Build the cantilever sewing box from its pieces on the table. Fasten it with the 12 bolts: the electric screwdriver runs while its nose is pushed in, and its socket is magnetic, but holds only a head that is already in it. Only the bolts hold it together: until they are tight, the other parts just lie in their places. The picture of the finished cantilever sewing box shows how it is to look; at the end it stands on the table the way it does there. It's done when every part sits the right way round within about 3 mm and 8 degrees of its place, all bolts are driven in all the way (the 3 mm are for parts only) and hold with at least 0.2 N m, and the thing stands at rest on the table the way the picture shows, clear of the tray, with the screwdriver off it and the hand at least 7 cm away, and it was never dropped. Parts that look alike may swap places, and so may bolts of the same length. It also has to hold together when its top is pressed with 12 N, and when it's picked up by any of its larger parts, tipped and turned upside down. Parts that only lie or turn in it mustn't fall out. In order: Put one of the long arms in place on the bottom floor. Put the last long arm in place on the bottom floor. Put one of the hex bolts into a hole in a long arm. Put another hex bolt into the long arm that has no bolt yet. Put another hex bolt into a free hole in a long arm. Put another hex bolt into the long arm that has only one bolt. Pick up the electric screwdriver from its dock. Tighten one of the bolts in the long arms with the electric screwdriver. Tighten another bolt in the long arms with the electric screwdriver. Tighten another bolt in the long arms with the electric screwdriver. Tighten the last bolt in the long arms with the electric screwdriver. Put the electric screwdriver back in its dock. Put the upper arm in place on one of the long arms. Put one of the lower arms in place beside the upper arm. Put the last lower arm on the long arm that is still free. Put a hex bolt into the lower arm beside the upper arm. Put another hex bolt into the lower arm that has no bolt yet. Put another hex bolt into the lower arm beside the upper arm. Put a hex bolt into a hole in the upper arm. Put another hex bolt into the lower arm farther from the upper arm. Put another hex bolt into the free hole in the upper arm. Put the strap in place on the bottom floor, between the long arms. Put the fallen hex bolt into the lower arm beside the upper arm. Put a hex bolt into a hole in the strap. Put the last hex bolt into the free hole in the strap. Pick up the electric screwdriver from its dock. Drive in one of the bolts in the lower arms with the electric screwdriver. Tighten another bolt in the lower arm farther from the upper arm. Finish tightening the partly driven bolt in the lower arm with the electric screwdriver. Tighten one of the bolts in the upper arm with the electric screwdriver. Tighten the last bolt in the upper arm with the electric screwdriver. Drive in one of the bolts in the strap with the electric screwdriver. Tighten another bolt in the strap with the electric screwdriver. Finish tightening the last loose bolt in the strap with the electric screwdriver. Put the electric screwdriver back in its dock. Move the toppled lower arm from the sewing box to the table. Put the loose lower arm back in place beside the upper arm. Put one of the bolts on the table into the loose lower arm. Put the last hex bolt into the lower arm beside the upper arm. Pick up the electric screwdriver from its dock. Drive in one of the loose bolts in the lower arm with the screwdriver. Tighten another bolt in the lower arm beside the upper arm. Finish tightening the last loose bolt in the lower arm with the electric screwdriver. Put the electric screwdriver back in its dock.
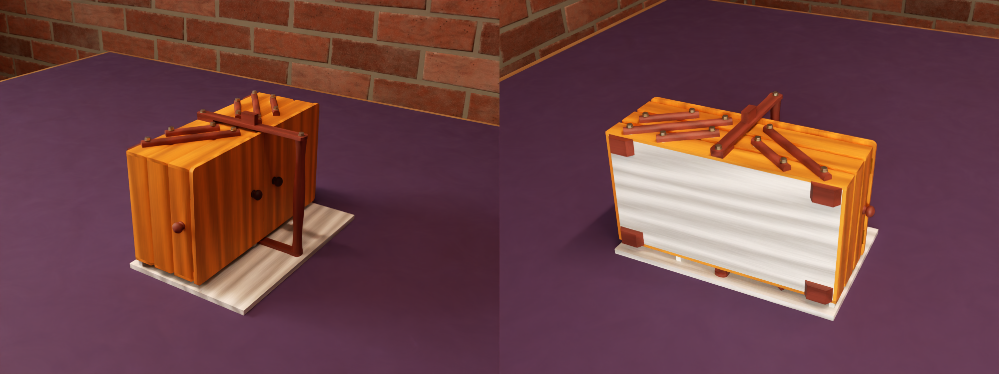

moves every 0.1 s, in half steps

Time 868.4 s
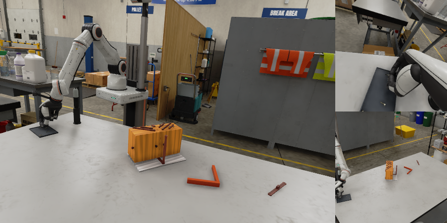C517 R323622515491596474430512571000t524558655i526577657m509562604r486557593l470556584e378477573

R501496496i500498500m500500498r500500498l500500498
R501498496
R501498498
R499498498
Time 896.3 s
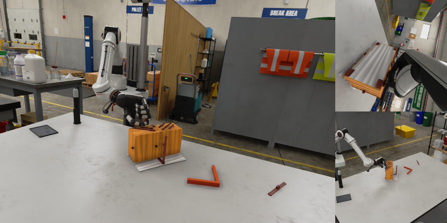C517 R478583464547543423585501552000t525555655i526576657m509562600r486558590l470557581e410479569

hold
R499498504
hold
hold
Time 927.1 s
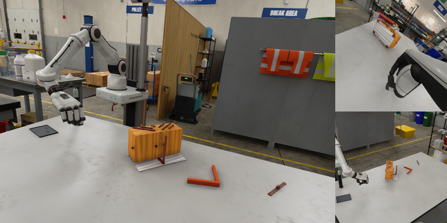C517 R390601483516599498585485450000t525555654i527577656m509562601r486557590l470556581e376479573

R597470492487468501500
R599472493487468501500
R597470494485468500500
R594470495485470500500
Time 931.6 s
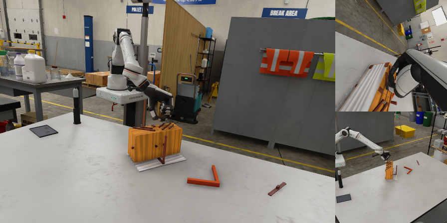C517 R503581479525588459585500552000t525555654i527577656m509562601r486557590l470556581e427481572

R509504506
hold
R501498502
hold
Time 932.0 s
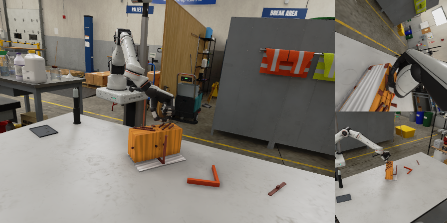C517 R504582480525588459585500552000t525555654i527577656m509562601r486557590l470556581e427481572

hold
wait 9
R499500502
hold
R499502502
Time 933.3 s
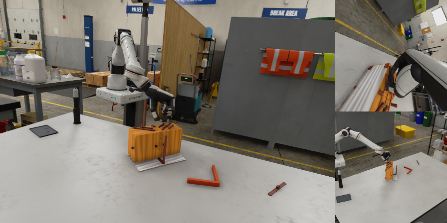C517 R505583480525588459585500552000t525555654i527577656m509562601r486557590l470556581e427481572

hold
R499500502
R501498502
hold
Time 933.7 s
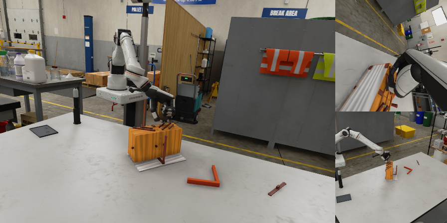C517 R505583480525588459585500552000t525555654i527577656m509562601r486557590l470556581e428481572

R499498502496500499500
R498498501493500496500
R495498503491500494500
R495496503489500493500
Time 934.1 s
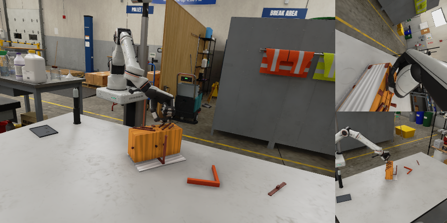C517 R505583479527585455585500552000t525555654i526577656m509562601r486557590l470556581e427480573

R497496505487500493500
R498498506487500493500
R498498506489500493500
R499498504489500493500
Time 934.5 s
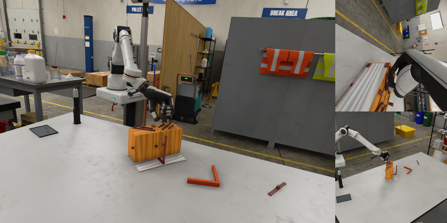C517 R505583480531580449585500552000t525555654i526577656m509562601r486557590l470556581e425476575

R497500503489500493500
R497498505489500493500
R498498506489500493500
R498498506489500493500
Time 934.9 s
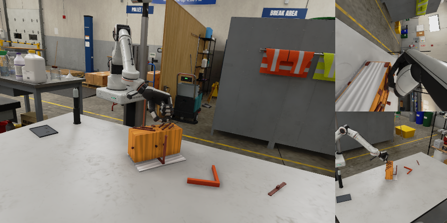C517 R504582480535574443585500552000t525555654i526577656m509562601r486557590l470556581e424474576

R497500505489498493500
R497498503487498495500
R499500504487500493500
R498500506489500493500
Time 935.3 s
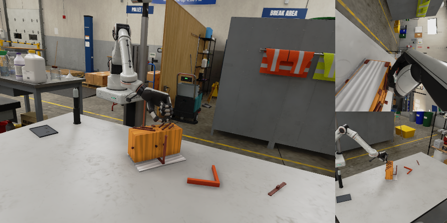C517 R505582480539566436585500552000t525555654i526577656m509562601r486557590l470556581e424473577

R497500505489500493500
R497498505489500493500
R497500505487500493500
R497500503487500493500
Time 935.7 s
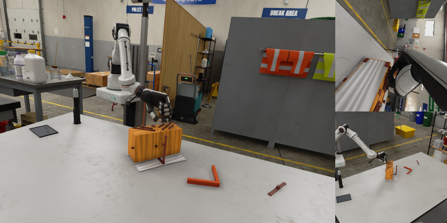C517 R504582480543558430585500552000t525555654i526577656m509562601r486557590l470556581e423473578

R497502503489500493500
R497500503491500496500
hold
hold
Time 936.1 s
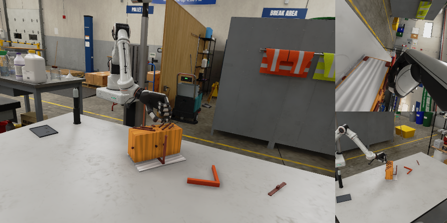C517 R504582481544552427585501552000t525555654i527577656m509562601r486557590l470556581e423473578

hold
hold
hold
R499498504497500497500
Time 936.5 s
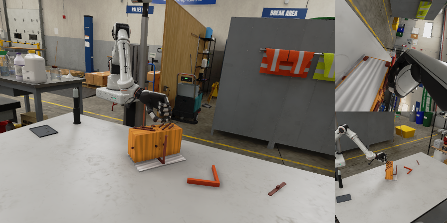C517 R504582481544552427585501552000t525555654i527577656m509562601r486557590l470556581e423473578

R499500504493500494500
R497502503491500494500
R497502503489500493500
R499500504491500496500
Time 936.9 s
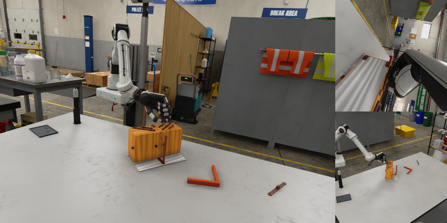C517 R504582481547546424585500552000t525555654i526577656m509562601r486557590l470556581e423474577

R501500504495500497500
hold
hold
hold
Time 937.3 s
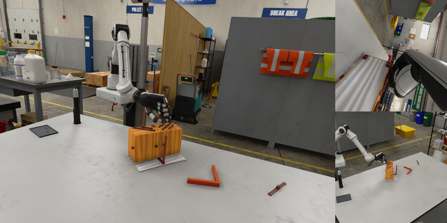C517 R504583481547543423585500552000t525555654i526577656m509562601r486557590l470556581e423474576

hold
hold
hold
R500498500
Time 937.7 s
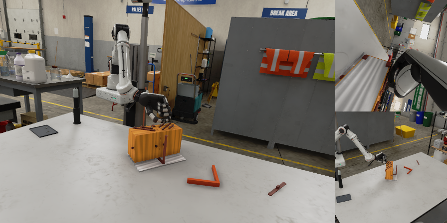C517 R504583481547543423585500552000t525555654i526577656m509562601r486557590l470556581e423474576

hold
hold
R501498502
R502498501
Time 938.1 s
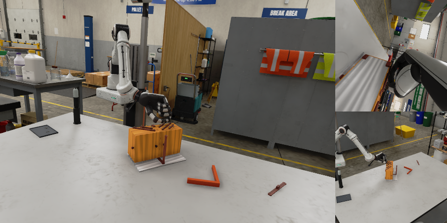C517 R504583481547543423585500552000t525555654i526577656m509562601r486557590l470556581e423474576

hold
hold
R499498502
hold
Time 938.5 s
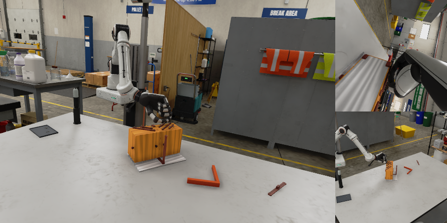C517 R505583480547543423585500552000t525555654i526577656m509562601r486557590l470556581e423474576

hold
hold
hold
hold
Rt500499500i500501500
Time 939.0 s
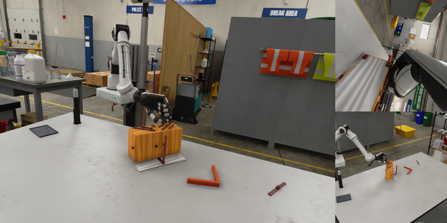C517 R505583480547543423585500552000t525555654i526577656m509562601r486557590l470556581e423474576

hold
Rt500498500i500502500
Ri500503500m500500502r500500502l500500502
Ri499503500m500500503r500500503l500499503
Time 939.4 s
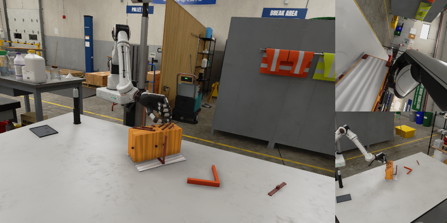C517 R505583480547543423585500552000t525553654i526579656m509562602r486557591l470556582e423474576

R497496503t500499501m500500504
R496494507r500500502
R496492509l500500501
R496494507
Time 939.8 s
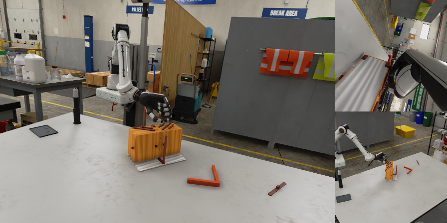C517 R504582482547543423585500552000t525553655i526581656m509561605r486557593l470555584e423473577

R496494507
R496494507
R497490503511500507500
R501488498521500514500
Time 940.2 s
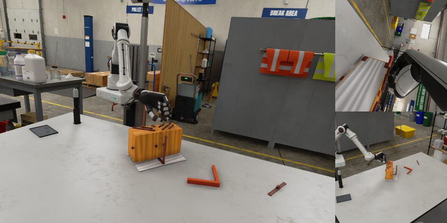C517 R504581482546549426585500552000t525553655i526581656m509562605r486557593l470555584e422472578

R503484495527500517500
R503486495528500518500
R503486495528500518500
R503488495528500518500
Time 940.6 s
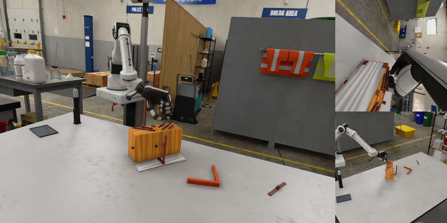C517 R504580481538569438585500553000t525553655i526581656m509562605r486557593l470555584e423471579

R503488495528500518500
R503488497529500516500
R503490497529502516500
R503490495528502518500
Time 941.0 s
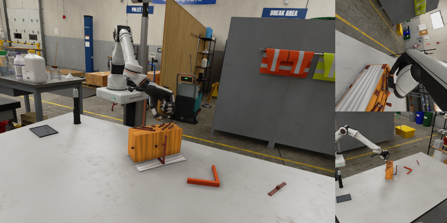C517 R505578481528585455585500553000t525553655i526581656m509562605r486557593l470555584e426476576

R503490495528500518500
R503492495527500517500
R503492495527502517500
R505492495527502515500
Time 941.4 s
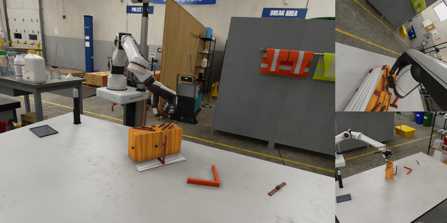C517 R505577480516595474585500553000t525553655i526581656m509562605r486557593l470555584e430487569

R502494499518500509500
R499500502505500503500
R499498504
hold
